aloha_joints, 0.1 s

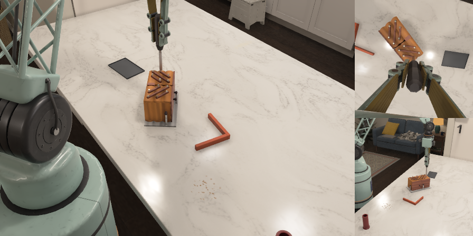R joints 7 25 119 1 35 25, 663 -75 257, 3 0 -100, 54 84 2, 28. Torso joints 111. Base. Camera -384 -426 822, 73 20 -65, 26 -97 0
[0.124, 0.438, 2.074, 0.009, 0.606, 0.434, 0.16, 0.111, 0.000, 0.000, 0.000]

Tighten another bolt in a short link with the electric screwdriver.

[0.125, 0.438, 2.074, 0.010, 0.607, 0.433, 0.00, 0.111, 0.000, 0.000, 0.000]
